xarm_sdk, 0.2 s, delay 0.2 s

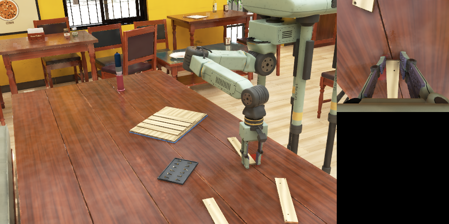R 543 396 21, 0 1 -100, 97 -23 0, 35. Base. Camera 1222 1294 690, -35 -85 -39, -92 40 -5
arm.set_servo_cartesian([543.3, 396.2, 21.4, 179.9, -0.5, 76.8])
arm.set_gripper_position(246)
base.move(0.0, 0.0, 0.0)

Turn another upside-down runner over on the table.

arm.set_servo_cartesian([547.3, 395.6, 74.8, 180.1, -9.7, 76.8])
arm.set_gripper_position(180)
base.move(0.0, -0.1, 0.0)
